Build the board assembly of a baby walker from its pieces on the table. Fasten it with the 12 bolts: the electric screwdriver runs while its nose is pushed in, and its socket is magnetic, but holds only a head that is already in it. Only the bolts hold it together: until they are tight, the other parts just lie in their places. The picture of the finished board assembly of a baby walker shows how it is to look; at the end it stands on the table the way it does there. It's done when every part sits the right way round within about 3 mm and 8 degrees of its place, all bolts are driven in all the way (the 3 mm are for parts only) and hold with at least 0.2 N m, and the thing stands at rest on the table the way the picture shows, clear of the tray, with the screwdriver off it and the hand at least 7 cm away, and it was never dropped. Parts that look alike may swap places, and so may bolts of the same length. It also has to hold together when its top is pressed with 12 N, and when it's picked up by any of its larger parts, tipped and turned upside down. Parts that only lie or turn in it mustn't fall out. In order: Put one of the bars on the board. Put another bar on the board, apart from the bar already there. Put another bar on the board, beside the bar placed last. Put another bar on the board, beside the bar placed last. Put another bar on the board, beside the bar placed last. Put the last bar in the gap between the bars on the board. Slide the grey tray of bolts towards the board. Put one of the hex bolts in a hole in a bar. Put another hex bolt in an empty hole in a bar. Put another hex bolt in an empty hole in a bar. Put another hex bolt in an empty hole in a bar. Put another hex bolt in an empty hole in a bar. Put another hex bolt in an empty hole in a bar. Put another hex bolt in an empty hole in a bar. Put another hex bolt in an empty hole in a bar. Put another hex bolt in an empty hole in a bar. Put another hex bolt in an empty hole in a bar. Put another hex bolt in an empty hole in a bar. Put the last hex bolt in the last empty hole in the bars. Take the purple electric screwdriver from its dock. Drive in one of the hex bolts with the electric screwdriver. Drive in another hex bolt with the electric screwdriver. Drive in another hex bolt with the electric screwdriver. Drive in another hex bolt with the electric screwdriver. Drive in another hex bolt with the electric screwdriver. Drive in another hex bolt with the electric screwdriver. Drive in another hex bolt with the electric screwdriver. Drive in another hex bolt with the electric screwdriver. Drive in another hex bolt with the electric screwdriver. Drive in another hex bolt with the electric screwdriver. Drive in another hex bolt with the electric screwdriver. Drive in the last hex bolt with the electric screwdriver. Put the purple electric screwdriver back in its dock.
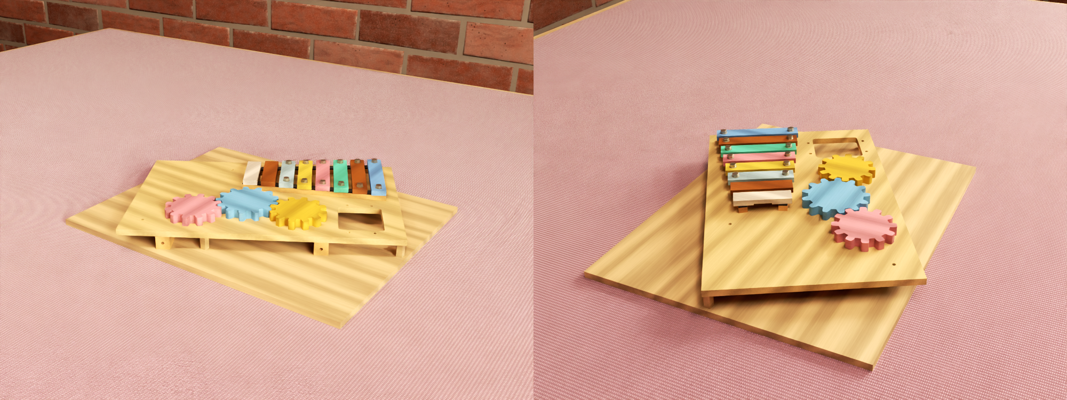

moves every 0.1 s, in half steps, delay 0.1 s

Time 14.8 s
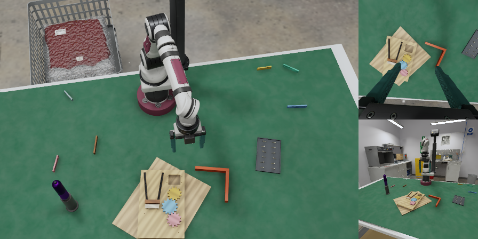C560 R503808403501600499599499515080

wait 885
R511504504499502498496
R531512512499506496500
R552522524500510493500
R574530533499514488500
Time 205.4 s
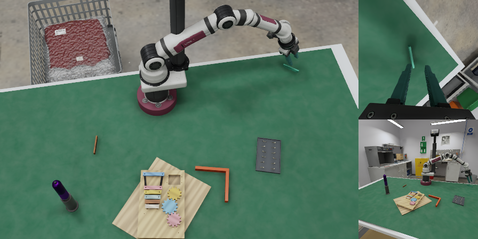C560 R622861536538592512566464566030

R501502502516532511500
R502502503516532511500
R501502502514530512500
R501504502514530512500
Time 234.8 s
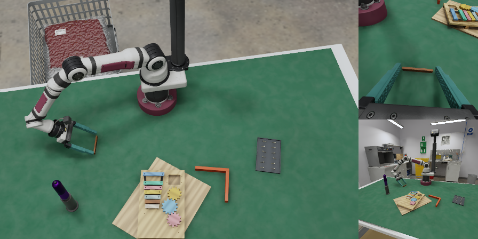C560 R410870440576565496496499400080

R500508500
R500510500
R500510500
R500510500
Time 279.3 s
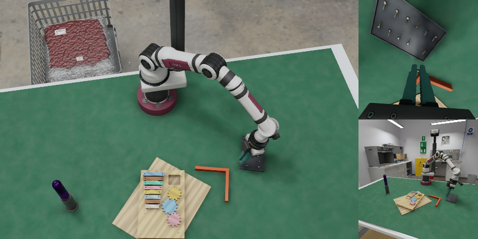C560 R554866417473596493534503406006

R445486476510450527500
R445486476511450529500
R445486476514452529500
R445486476514454529500
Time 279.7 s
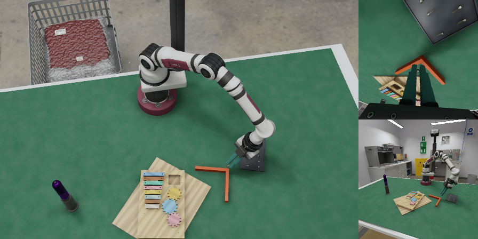C560 R542863411458590487564519426006

R446486478517454530500
R446488478518454531500
R446488478520454530500
R447490479521456529500
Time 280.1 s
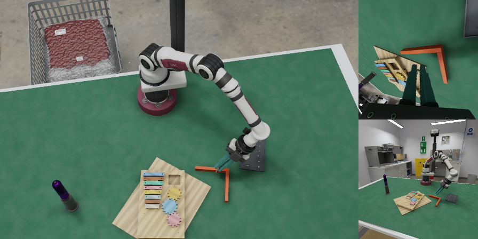C560 R530860407446582481579542455006

R447490479523458531500
R447490479524458532500
R446490478524458532500
R446490478525460534500
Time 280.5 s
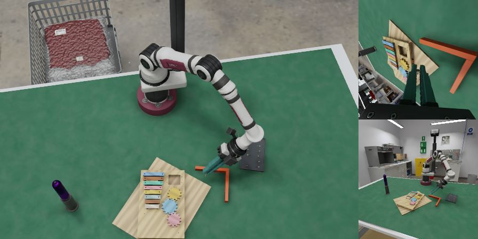C560 R519858402436573475576564490006

R447492479527460533500
R449492481529462533500
R450492482529464533500
R449494481529464533500
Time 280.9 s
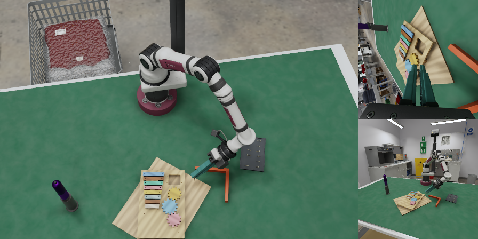C560 R507856398429563468557578526006

R450494480529464533500
R451494481531466535500
R450496482531466535500
R450498482533468535500
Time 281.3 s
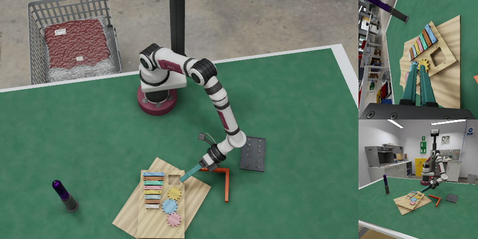C560 R496855394424553461527579555006

R450498482533468535500
R451498481533470535500
R453498483533470535500
R451500484535470534500
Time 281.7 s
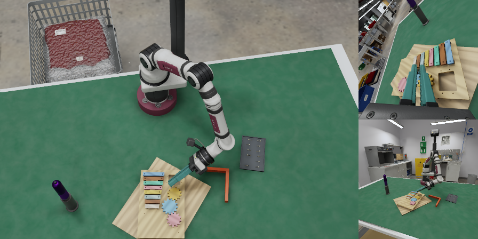C560 R485854390422544455492565576006

R450502482535472534500
R450504482534474537500
R453504483534472537500
R455510483535474534500
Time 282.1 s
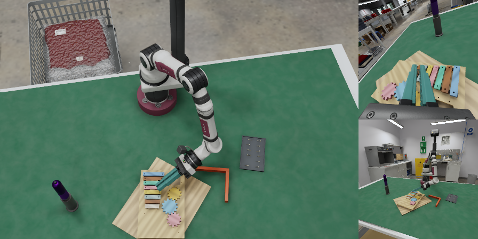C560 R474854386422536449462537585006

R457518485534476532500
R464526489527480527500
R482528496513488515500
R493524500
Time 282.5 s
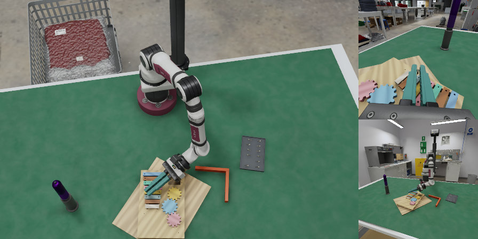C560 R465858382424531443442505581006

R498512501
R500504500502500499500
hold
hold
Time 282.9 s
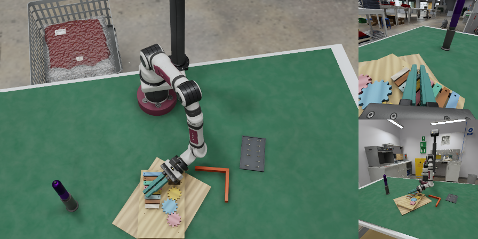C560 R464861383424530443440502580006

hold
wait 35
R500502500501500502500
R500504497504498502500
R500504497
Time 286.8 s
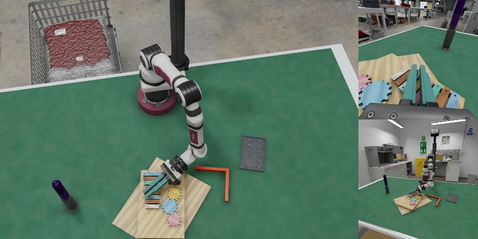C560 R464861382424530443440501580006

hold
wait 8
R500500500499500498500
R500502500
R500506500
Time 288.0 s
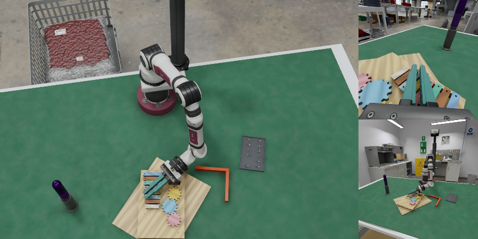C560 R464862382424531442440501580006

R500508500
R500508500
R500508500
R500508500
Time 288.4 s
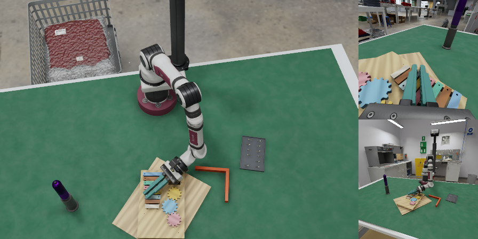C560 R464863382424531442440501580006

R500506500
hold
hold
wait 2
R500502500500500500515
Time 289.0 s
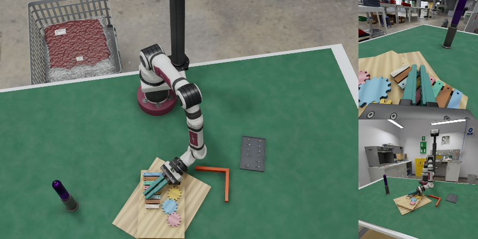C560 R464864382424531442440501580006

R500502500500500500507
hold
hold
hold
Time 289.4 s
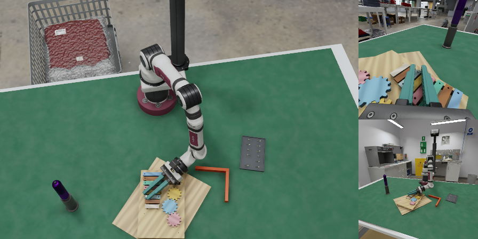C560 R464864382424531442440501580013

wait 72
R502494499
R503480500502500499500
R514472505502502493497
R536472516504508485506
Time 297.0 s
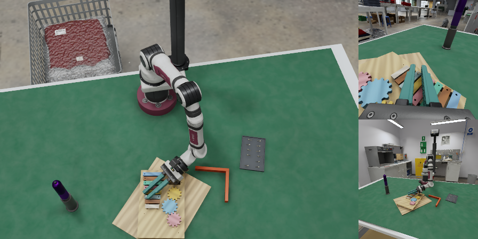C560 R465862382425532443440501580013

R559476526507512475500
R579484533509516468500
R590492538510520463500
R595498542510520460500
